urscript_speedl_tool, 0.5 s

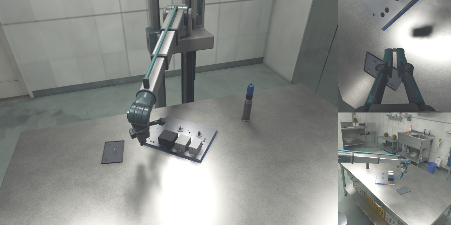R -149 744 864, -8 91 41, 41 41 -81, 6. Base. Camera 831, -2 57 82, 100 4 0

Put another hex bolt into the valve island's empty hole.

speedl(in_tool([0.072, 0.034, 0.004, -0.20, 0.15, -0.65]), a=5)
rq_move(245)
set_base([0.000, 0.000, 0.000])
